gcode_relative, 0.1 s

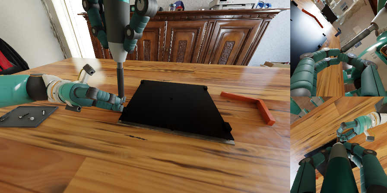R 388 23 993, 3 9 -100, 64 76 9, 24, tips 0 -22 145, 12 19 146, -12 18 146. L 386 32 868, -31 -95 -4, -65 19 73, 0, tips 0 6 129, 12 -5 130, -12 -3 130. Base. Camera 194 -6 1006, 84 -6 -54, -7 -100 0

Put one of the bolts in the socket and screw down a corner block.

T1 G91 G1 X0.1 Y0.6 Z0.0 A0.1 B0.5 C-4.0 S8.9
